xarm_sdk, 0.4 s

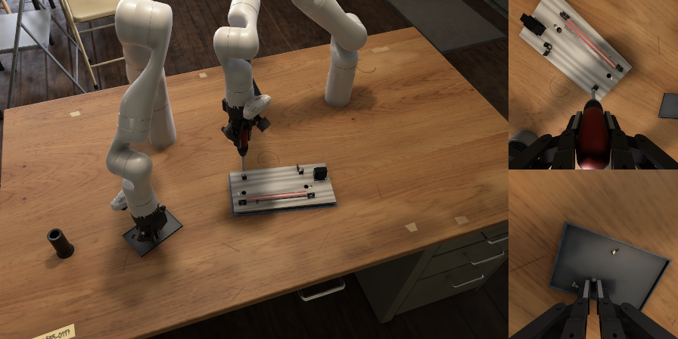R 448 -428 28, 0 0 -100, -71 70 0, 8. L 319 -119 197, 3 2 -100, 50 -86 0, 32. Camera 1155 -357 1109, -60 20 -77, 31 95 0
right.set_servo_cartesian([448.2, -427.6, 28.2, -179.9, 0.0, -134.7])
right.set_gripper_position(82)
left.set_servo_cartesian([318.9, -118.8, 197.2, -179.9, -1.7, 30.2])
left.set_gripper_position(318)

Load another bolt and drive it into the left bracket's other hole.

right.set_servo_cartesian([448.5, -426.6, 27.2, -179.9, 0.1, -134.6])
right.set_gripper_position(0)
left.set_servo_cartesian([318.7, -118.8, 197.8, -179.9, -1.8, 30.2])
left.set_gripper_position(0)
